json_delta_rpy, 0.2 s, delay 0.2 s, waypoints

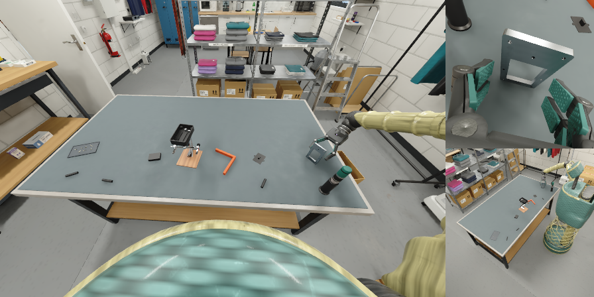R 696 -499 56, -38 59 -71, 84 54 0, 83. Base. Head 3 48. Camera 129 3 679, 67 4 -74, 6 -100 0

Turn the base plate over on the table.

{"arm": {"position": {"x": 0.4, "y": 0.5, "z": 0.2}, "rotation": {"roll": -0.2, "pitch": 0.1, "yaw": 0.0}, "grip": 0.49}}
